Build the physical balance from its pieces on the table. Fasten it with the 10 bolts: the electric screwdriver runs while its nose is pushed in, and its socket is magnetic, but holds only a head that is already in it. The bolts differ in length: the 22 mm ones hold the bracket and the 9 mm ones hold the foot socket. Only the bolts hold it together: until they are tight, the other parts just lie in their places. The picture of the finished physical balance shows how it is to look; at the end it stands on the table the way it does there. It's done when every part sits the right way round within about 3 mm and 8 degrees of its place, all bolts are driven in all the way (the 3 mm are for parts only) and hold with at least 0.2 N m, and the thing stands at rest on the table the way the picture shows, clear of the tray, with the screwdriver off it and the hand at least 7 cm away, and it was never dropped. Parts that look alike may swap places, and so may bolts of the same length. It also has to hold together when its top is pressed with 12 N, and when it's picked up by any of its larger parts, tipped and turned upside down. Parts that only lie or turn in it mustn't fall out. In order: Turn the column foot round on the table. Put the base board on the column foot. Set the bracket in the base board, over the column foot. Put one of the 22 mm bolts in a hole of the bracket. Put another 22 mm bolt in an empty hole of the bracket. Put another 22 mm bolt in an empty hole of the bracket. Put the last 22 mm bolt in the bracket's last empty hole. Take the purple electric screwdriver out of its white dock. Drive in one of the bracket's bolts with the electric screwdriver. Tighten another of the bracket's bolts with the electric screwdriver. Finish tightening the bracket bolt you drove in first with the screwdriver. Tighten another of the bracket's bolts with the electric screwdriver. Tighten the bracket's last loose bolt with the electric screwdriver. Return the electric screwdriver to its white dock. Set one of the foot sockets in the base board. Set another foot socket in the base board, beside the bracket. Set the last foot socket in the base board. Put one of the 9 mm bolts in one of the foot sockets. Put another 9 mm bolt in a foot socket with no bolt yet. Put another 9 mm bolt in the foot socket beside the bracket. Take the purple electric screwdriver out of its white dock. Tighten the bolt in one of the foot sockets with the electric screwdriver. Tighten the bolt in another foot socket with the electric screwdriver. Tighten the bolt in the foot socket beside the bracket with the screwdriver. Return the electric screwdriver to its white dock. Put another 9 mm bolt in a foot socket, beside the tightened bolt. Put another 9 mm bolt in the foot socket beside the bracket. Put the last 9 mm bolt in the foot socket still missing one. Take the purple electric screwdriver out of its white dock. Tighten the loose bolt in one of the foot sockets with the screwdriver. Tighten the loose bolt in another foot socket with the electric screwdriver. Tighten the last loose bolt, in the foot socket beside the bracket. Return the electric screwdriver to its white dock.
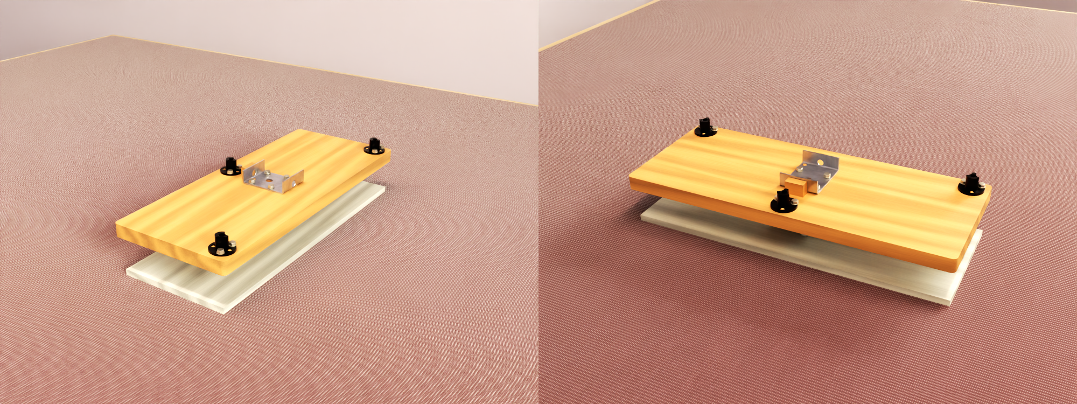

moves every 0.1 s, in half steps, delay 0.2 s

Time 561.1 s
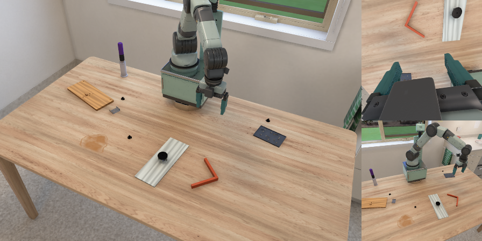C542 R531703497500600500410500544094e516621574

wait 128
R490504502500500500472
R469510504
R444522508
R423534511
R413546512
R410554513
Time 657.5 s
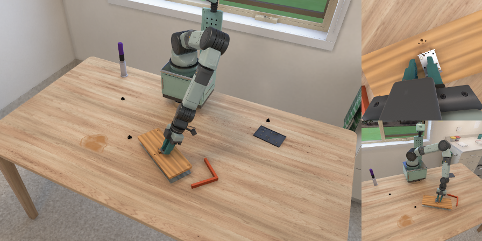C542 R483775506460591485461498592024e535654550

hold
hold
hold
hold
hold
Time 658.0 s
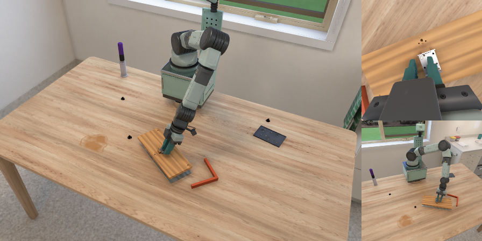C542 R483775506460591485461498592024e535654550

hold
hold
hold
hold
hold
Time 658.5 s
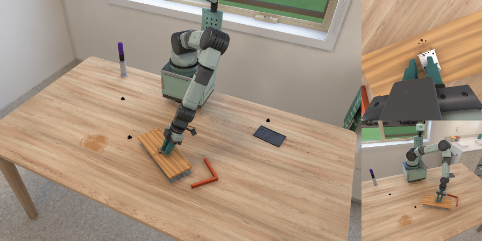C542 R483775506460591485461498592024e535654550

hold
hold
hold
hold
hold
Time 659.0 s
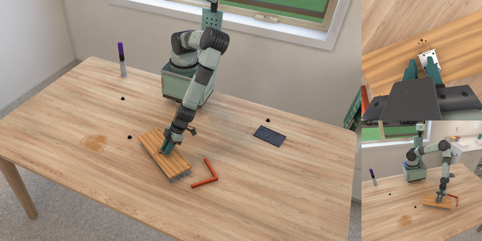C542 R483775506460591485461498592024e535654550

hold
hold
hold
hold
hold
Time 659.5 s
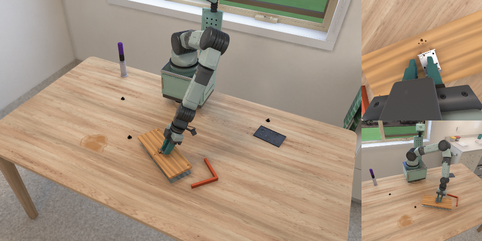C542 R483775506460591485461498592024e535654550

hold
hold
hold
hold
hold
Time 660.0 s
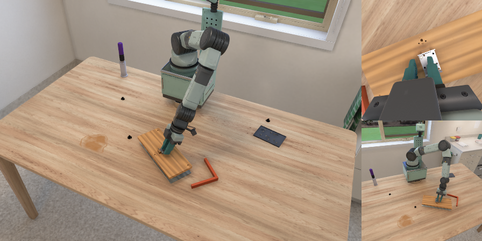C542 R483775506460591485461498592024e535654550

hold
hold
hold
hold
hold
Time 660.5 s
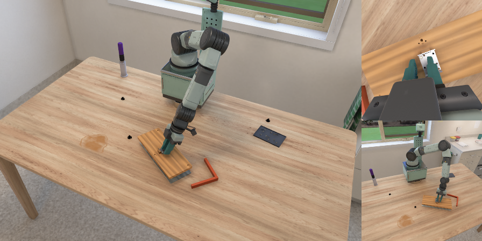C542 R483775506460591485461498592024e535654550

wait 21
R500496500
R500478500
R511462502500502497500
R539450511498508487500
R567448521496512478500
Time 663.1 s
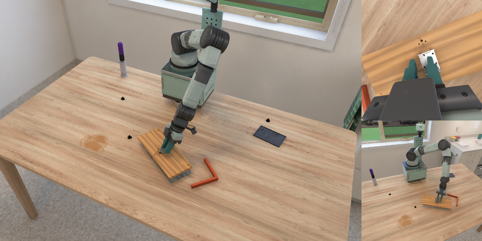C542 R483772506460591485461498592024e535653551

R588454526496516469500
R599466531496518466500
R602474531496520463500
R603480532494520462500
R602484531494518462500
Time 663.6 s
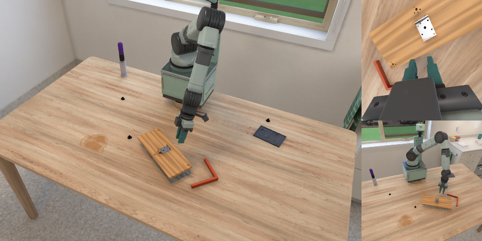C542 R503761512480597486474509596024e531637561

R606488532494518462500
R606492532494518462500
R605496531495518461500
R606498532495518461500
R603498529497516462500
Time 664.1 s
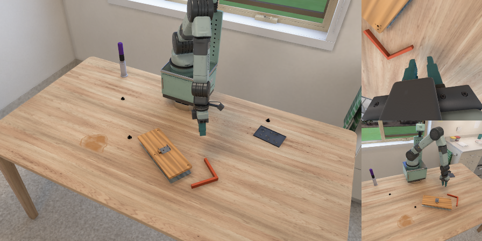C542 R530758520510598481495520598024e520627567

R606502529497516462500
R606504529497516462500
R607506528497516462500
R606510526496516463500
R606512524497518465500
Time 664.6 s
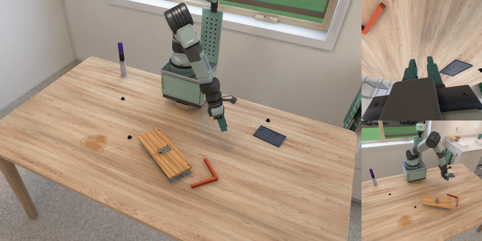C542 R557758529538589475516520597024e498634559

R607516525498518463500
R603520526498516463500
R603524529497516465500
R606526532497516468500e536650457
R605532533499516469500
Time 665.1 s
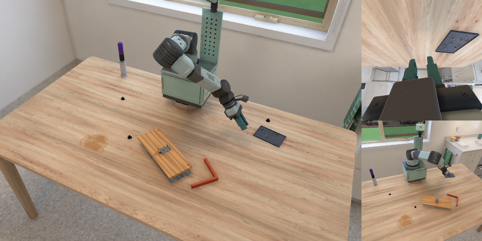C542 R584762536559574466535514592024e487665542

R599538534499516469500
R589546533499516472500
R578558530499514475500
R565564527498510479500
R538560515498506487500
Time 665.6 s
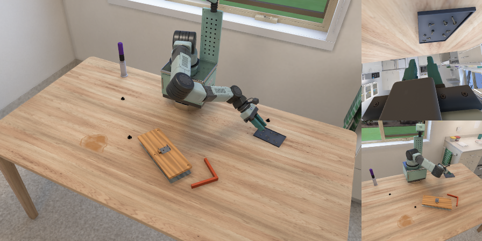C542 R610771544570556456550504586024e500702535

R517548508
R504528504
hold
hold
hold
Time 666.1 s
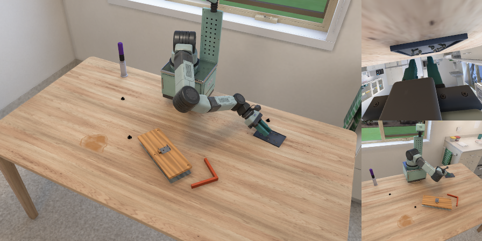C542 R617783547573550453554500584024e507722539

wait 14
R500504500500500500493e504496498
R500510500e510494498
R501514499e513492498
R500516500500500500494e514492499
R500512500
Re507496498
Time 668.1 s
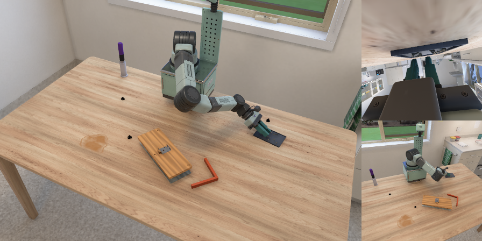C542 R617785547573550453554500584017e509721539

R500502500
hold
R500500500500500500496
hold
R500500500500500500497
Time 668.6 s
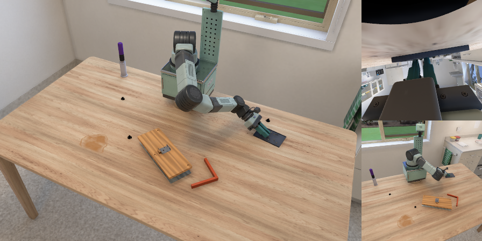C542 R617786547573550453554500584011e510720539

hold
hold
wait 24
R500490500
R497474500
R486454495503498503500
